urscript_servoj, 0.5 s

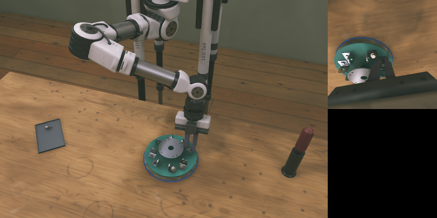R joints 27 106 -104 132 -104 71 -75, 589 219 46, 28 4 -96, -6 100 2, 14. Torso joints 574. Base. Camera 1236 345 869, -68 -23 -70, -31 95 -1
servoj([0.4659, 1.8547, -1.8123, 2.3034, -1.8140, 1.2445, -1.3081])
rq_move(223)
set_torso([0.574])
set_base([0.000, 0.000, 0.0000])

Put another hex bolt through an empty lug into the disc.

servoj([0.4935, 1.8766, -1.8644, 2.4172, -2.0586, 1.2025, -1.3206])
rq_move(255)
set_base([0.000, 0.000, 0.0001])
